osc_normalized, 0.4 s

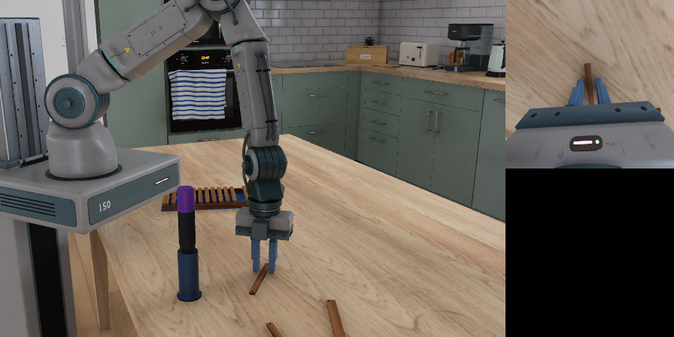R 473 64 16, 0 0 -100, 98 19 -1, 22. Base. Camera 910 -866 513, -43 86 -27, 90 45 0

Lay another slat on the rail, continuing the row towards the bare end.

[0.001, 0.001, -0.033, 0.000, 0.000, 0.000, 0.59, 0.000, 0.000, 0.000]
